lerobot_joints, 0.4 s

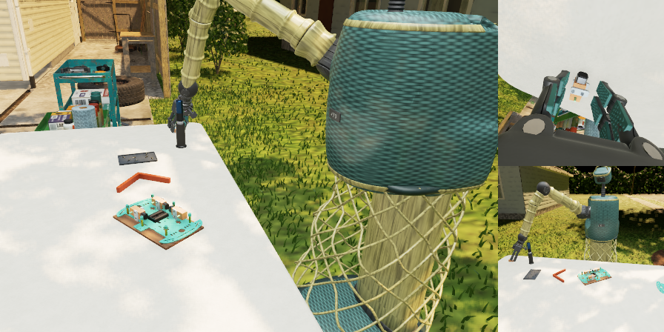R joints 128 31 -37 101 -17 5 42, 553 -834 41, 19 -44 -88, 92 39 1, 50. Torso joints 631. Base. Camera 777 937 599, -29 -87 -40, -95 31 3
{"j1.pos": 128.4, "j2.pos": 31.3, "j3.pos": -37.4, "j4.pos": 100.7, "j5.pos": -17.4, "j6.pos": 4.9, "j7.pos": 42.2, "grip.pos": 45, "t1.pos": 630.6, "forward.pos": 0.0, "left.pos": 0.0, "turn_left.pos": 0.0}

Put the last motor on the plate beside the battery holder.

{"j1.pos": 127.1, "j2.pos": 31.8, "j3.pos": -36.8, "j4.pos": 99.9, "j5.pos": -17.1, "j6.pos": 5.6, "j7.pos": 42.3, "grip.pos": 45, "t1.pos": 630.7, "forward.pos": 0.0, "left.pos": 0.0, "turn_left.pos": 0.0}
